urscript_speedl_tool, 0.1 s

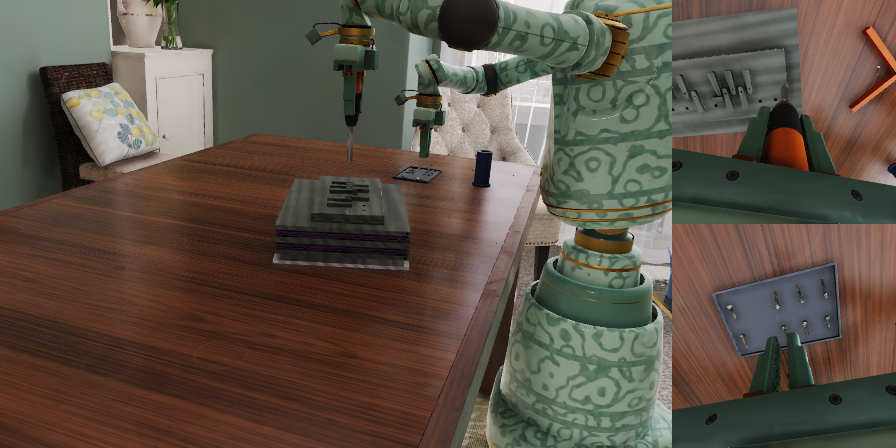R 249 326 1628, 0 100 -1, 40 1 92, 9. L 40 165 1239, 0 100 0, 36 0 93, 30. Base. Camera 391, 1 31 95, 100 -4 0

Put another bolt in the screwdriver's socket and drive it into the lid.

speedl(in_tool([0.000, 0.000, 0.000, 0.00, 0.00, 0.00]), a=5) # right
rq_move(233) # right
speedl(in_tool([0.000, 0.000, 0.000, 0.00, 0.00, 0.00]), a=5) # left
rq_move(255) # left
set_base([0.000, 0.000, 0.00])
